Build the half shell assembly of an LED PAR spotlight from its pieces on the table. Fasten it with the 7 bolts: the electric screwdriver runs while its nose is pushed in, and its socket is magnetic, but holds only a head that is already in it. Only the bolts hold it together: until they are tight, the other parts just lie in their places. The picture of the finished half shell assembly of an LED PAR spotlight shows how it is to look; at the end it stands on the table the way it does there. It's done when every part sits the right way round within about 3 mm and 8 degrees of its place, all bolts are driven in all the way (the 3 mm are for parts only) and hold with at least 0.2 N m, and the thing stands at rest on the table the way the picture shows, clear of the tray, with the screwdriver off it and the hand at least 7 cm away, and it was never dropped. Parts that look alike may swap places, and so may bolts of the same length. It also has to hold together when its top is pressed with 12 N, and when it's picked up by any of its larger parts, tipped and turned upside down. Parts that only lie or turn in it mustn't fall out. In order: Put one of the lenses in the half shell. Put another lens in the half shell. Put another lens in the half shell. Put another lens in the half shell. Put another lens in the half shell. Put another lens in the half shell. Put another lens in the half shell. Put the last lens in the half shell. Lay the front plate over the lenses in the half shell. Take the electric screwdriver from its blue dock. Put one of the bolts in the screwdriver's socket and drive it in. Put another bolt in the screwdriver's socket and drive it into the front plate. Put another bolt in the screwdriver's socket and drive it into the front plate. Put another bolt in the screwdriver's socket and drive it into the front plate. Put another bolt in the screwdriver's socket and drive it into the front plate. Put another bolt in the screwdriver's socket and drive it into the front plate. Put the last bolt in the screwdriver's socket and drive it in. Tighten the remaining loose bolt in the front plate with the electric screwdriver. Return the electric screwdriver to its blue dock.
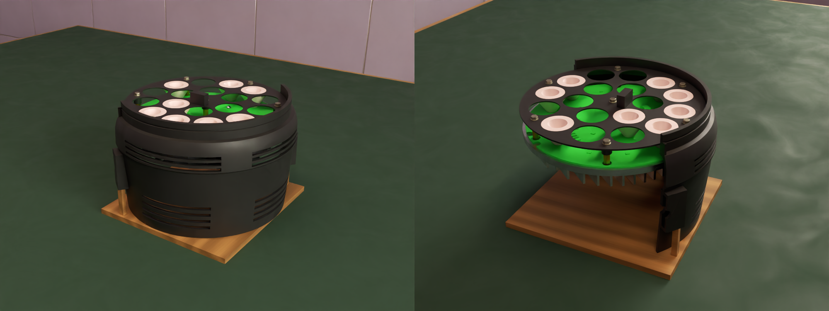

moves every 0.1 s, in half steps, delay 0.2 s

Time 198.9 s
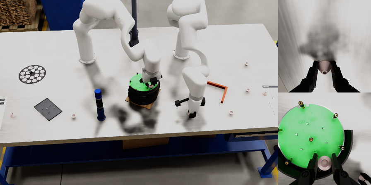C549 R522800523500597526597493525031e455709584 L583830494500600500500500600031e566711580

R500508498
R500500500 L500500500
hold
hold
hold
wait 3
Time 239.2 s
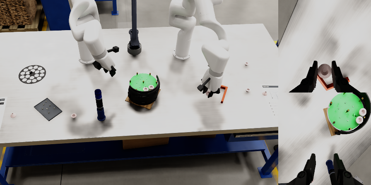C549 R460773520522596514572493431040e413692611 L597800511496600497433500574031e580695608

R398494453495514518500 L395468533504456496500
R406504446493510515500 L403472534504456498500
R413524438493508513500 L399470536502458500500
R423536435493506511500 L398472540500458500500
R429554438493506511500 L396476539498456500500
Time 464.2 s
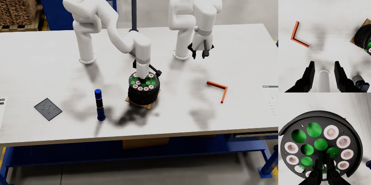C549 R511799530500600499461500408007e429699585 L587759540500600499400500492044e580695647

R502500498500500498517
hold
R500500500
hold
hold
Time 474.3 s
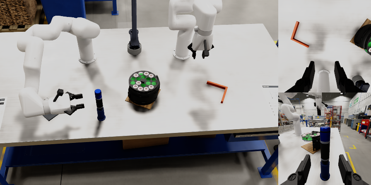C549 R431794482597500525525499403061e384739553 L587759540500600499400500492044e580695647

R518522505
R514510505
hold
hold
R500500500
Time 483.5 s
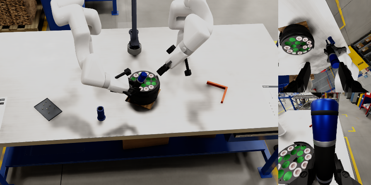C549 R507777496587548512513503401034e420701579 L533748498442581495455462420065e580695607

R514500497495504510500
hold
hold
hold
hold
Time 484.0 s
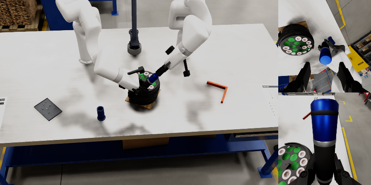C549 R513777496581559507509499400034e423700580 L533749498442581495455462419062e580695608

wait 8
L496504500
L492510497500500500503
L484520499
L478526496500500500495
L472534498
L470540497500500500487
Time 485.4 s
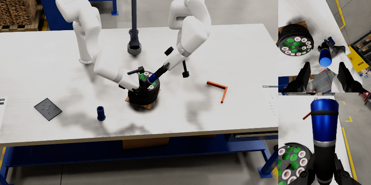C549 R513777496581559507509499400034e423700580 L531751498442581495455462419065e579695607

L470542499
L472540500500500500496
L476534498
L478530498
L484520499
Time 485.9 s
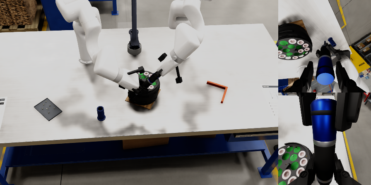C549 R513777496581559507509499400034e423700580 L523761497442581495454462419047e578696604

L490512499
hold
L498500500498498500503
L500500500498498500460
L500500500500500500460
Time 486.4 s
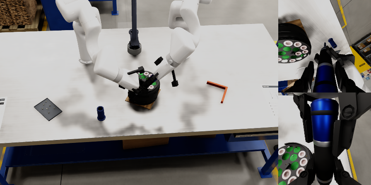C549 R513777496581559507509499400034e423700580 L520765497442581495454462419047e577696603

L500500500500500500460
L500500498500500500460
L500500500500500500460
L500500500500500500465
R500500500
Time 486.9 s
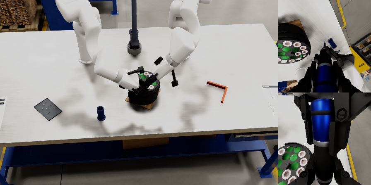C549 R513777496581559507509499400034e423700580 L520765497442581494455462419034e577696603

hold
hold
hold
hold
hold
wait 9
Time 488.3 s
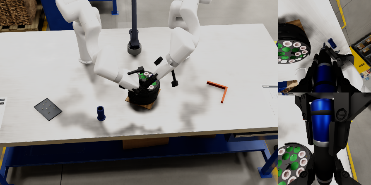C549 R513777496581559507509499400034e423700580 L520765497442581494455462419034e577696603

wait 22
R500500500500502500528
hold
hold
L500498500500500500500
hold
hold
hold
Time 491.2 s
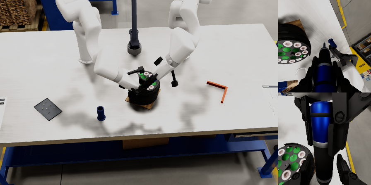C549 R513777496581558506508499400062e423700581 L520766497442581494454462420034e577696603

hold
R498498500
R492494499
R484488499
R470480499
R458472500500498500503
R440470497500500500503
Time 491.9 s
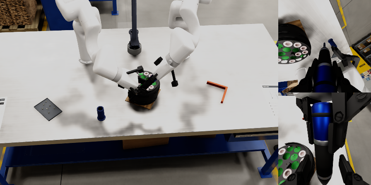C549 R511776496581559506508499400063e422699583 L520766497442581494454462420034e577696603

R430478500502500500495
R419494503502500502500
R407508504502500502494
R397524505504502504500
R395530505504502504497
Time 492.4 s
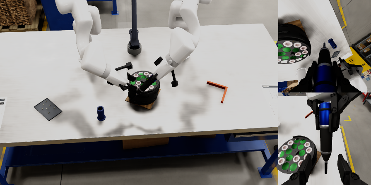C549 R494771497580559506508499400056e419696590 L520765497442581494454462420034e577696603

R395534507505502506500
R391540509507504511496
R395540511507506513500
R397538511509506513496
R397540509509508515500
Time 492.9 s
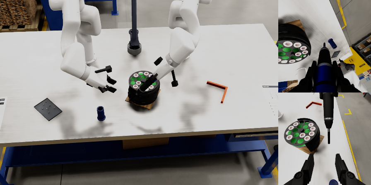C549 R466780499577564506504503400045e415695592 L520766497442581494454462420034e577696603

R399540510511510517496
R399536508510512521500
R393536507512514523496
R393538507512514523500
R395538509512516525496
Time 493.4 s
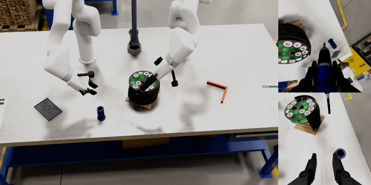C549 R439790501567574504494512401034e412696592 L520765497442581494454462420034e577696603

R395538507512520527500
R397538505512522529496
R395542507511522531500
R393542509509524533496
R393538511509528535500
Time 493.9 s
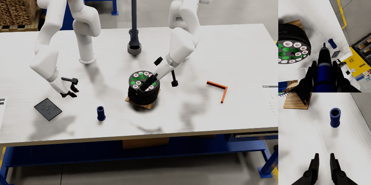C549 R412800503549587504473519405022e409696591 L520765497442581494454462420034e577696603

R393538511509532537497
R393538509507534539500
R399538508505532539497
R413532505501530536500
R427524504499526530500
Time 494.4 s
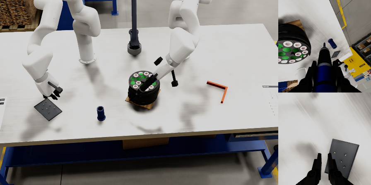C549 R384810505520598501444513418012e407697589 L520765497442581494454462420034e577696603

R450518504498518522500
R468512503499512514500
R488508501
hold
R502500500500500502500
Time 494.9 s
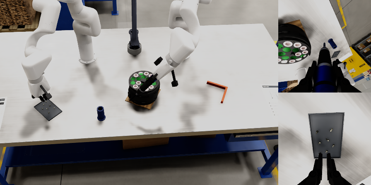C549 R369815507501600500429500429010e406698587 L520765497442581494454462420034e577696603

hold
hold
hold
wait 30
R498502498502498502500
R492512495505496506500
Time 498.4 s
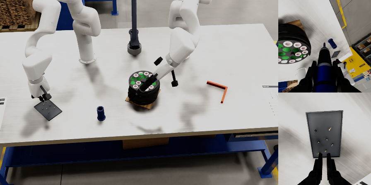C549 R369815507500600500429499430010e407698588 L520765497442581494454462420034e577696603

R487524493511494513500
R479536490518494520500
R475540488520492522500
R477538488518492520500
R483528493515494515500
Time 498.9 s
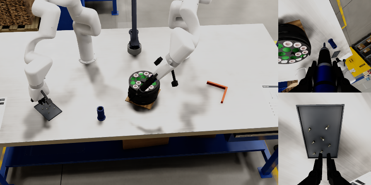C549 R365822504487599511433499426010e406702579 L520766497442581494454462420034e577696603

R492514495
R498504498
R498498500500500502500
R500500500
hold
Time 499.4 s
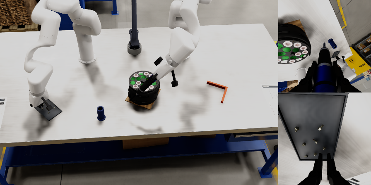C549 R362825503480597517435500424010e406705574 L520765497442581494454462420034e577696603

hold
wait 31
R500504500
R500506500
R500510500
R500510498
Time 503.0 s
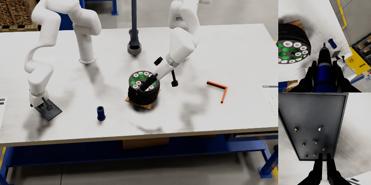C549 R362826503480597517435500424010e406705573 L520765497442581494454462420034e577696603

R500510500
R500508500
R500506500
R500506502
R500504500
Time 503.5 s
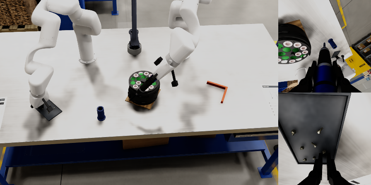C549 R362829503480597517435500424010e406706572 L520765497442581494454462420034e577696603

R500500500 L500500500500500500500
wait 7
R502500500
hold
hold
hold
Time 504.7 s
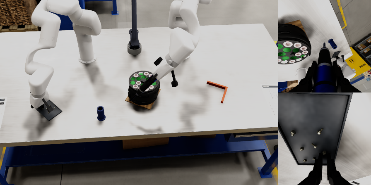C549 R363829503480597517435500424010e406706572 L520766497442582494454462420034e577696603

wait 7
R500502500500500500490
hold
hold
hold
hold
hold
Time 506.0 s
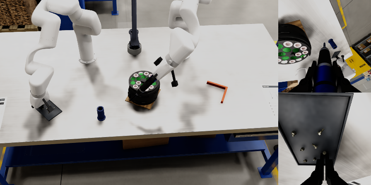C549 R363829503480597517435500424003e406706572 L520766497442582494454462420034e577696603

hold
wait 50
R500496500 L496496504500502500500
R500490500 L489494509498502498500
R504476500500498498500 L476488520497506494500
R510464501500496496500 L463482535493510487500
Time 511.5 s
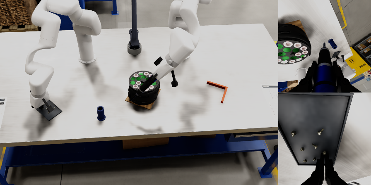C549 R363828503480596517435500424002e406706572 L520766497443582495454462420034e577696603

R523456508503494490500 L446478548491514483500
R543456518506488480500 L431474558492518479500
R566458528507482470500 L424470564492520477500
R587464537507476460500 L422466568492522475500
R601474545506470456500 L424468566492522475500
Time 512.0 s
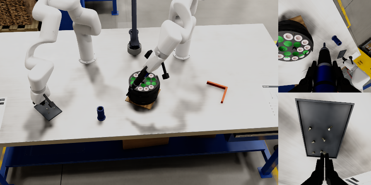C549 R369819506488598518441507420002e407701581 L507761508455589496440466428034e575695609

R602476547504470452500 L426474566494522477500
R606476547502470450500 L424472566494522477500
R607474545500470448500 L424468564496522476500
R607474545498470450500 L427468562496524476500
R607474545496470450500 L426470564498524478500
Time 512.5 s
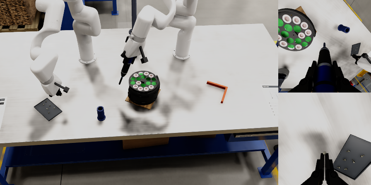C549 R395812517521595522471528408002e410696591 L487754526475597496420477444034e570695609

R607476545492472447500 L429474562500522478500
R605478545490474447500 L435480557500520480500
R605478543488476449500 L448488546500518482500
R607474545486476449500 L459494535501514488500
R607474545484478448500 L474500524501510492500
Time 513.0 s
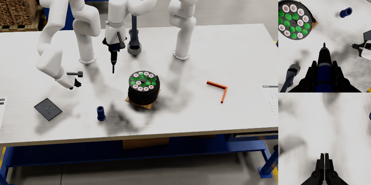C549 R422805529555580526508526404002e412694597 L469748541495600498408494461034e558701602

R601474541484482450500 L487502509500504496500
R595478538486486457500 L494500503
R587482533489490467500 L498500502
R574488528492494477500
R556496521495498488500
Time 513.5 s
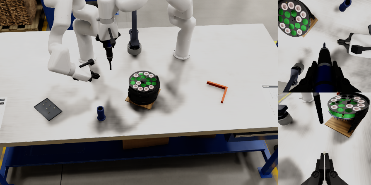C549 R448799539578556528531504405002e415693601 L464748545500600499406500467034e554703600

R541498515
R525500510
R510500505500500500500
R504500504
R500498500
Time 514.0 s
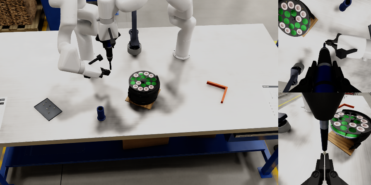C549 R460798544581551528533499406002e417693603 L464748545500600499406499467034e554703600

hold
hold
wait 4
L500500500
L500502502
L498504502
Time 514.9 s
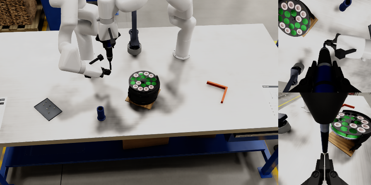C549 R460798544581551528533499406002e417693603 L464748545500600499406499467034e554703600

L498502502
L498504500
L500504500
R500498500 L500498500
hold
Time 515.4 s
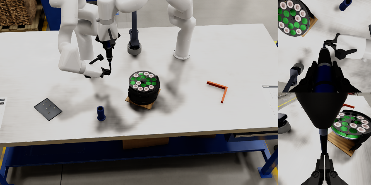C549 R460798544581551528533499406002e417693603 L464749546500600499406499467034e554703600

hold
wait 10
L500498498500496500500
L500498498500486500500
L502498500500474500500
L502498500500466500500
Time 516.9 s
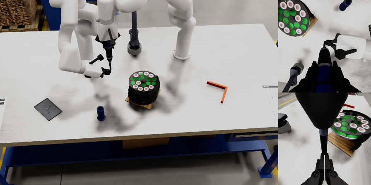C549 R460798544581551528533499406002e417693603 L464749546500600499406500465034e554703600

L500498500500462500500
L500498500500460500500
L500498502500458500500
L500498500500460500500
L502498500502460500500
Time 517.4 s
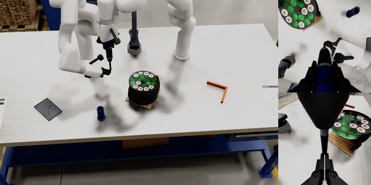C549 R460798544581551529534499406002e417693603 L464749546500600499423499437034e553703601

L502498500500462500500
L500498502500460500500
L500500502500460500500
L500500500500460500500
L502500500502460500500
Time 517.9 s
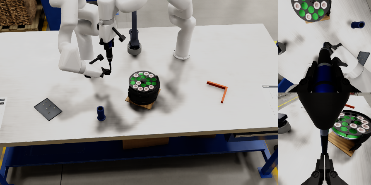C549 R460798544581551529534499406002e417693603 L464749546500600499451499413034e553703601

L500498502502460500500
L500498502500460500500
L500498502500466500500
L500498500502476500500
L500500500502488500500
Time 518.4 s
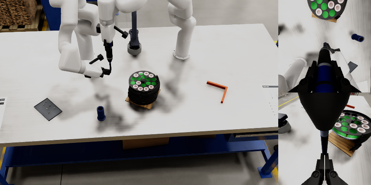C549 R460798544581551529534499406002e417693603 L464750546501600499485499401034e553703602

L500500502500500500500
L500500502500506500500
hold
hold
hold
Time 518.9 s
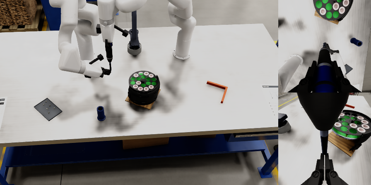C549 R460798544581551528533499406002e417693603 L464750546501600499490499400034e553703602

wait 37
R500500500500500500514
R500500500500500500503
R498500500
R490500497
R480502494
R467502487506504504500
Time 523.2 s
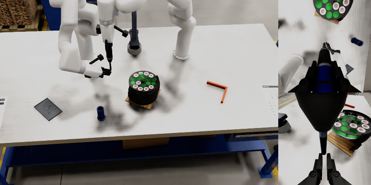C549 R460798544581551528534499406010e417693603 L464750546501600499490500400034e553703602

R453504482511506511500
R436510475516512519500 L502496498
R422516471526518528500 L506494499500504500500
R418520469533524537500 L518494502500514500500
R416524467536530545500 L532494503500526500500
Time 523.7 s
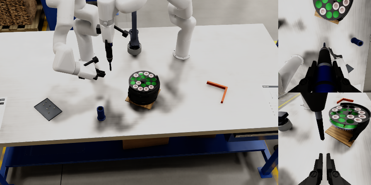C549 R448799539578556528527511404008e414694600 L464750546501600499490499401034e553703602

R419524465536534549500 L550494506500542500500
R419522465534538549500 L564496507500554500500
R415524465534540551500 L576498508500564500500
R414526467530542551500 L582502507500568500500
R413524467528544551500 L586502507500570500500
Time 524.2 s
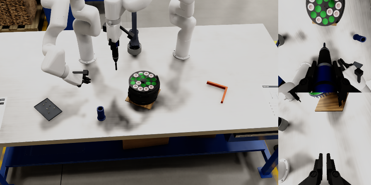C549 R426805531560575528486544411008e412695595 L476749547500600499457499410034e564696610

R413522467524546550500 L584500507500570500500
R413524467522548550500 L578500507500564498500
R415524465518550550500 L568504504500554498500
R415522465514550551500 L552506504500542500500
R413520465512552551500 L536508503500528500500
